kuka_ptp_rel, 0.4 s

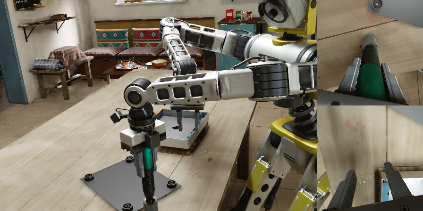R joints 110 39 -115 125 95 -71 -156, 341 -130 150, 0 0 -100, 85 -53 0, 46. L joints 100 15 -108 55 -73 83 -31, 579 124 184, 0 0 -100, -93 -36 0, 31. Torso joints 382. Base. Camera 795 886 647, -31 -89 -34, -93 35 -7

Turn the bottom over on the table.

R: PTP_REL {A1 -0.02, A2 0.01, A3 -0.01, A4 -0.05, A5 0.01, A6 0.01, A7 -0.07}
L: PTP_REL {A1 -1.38, A2 0.00, A3 -0.37, A4 0.02, A5 -0.63, A6 -1.38, A7 0.04}
L: GRIP(0.0)
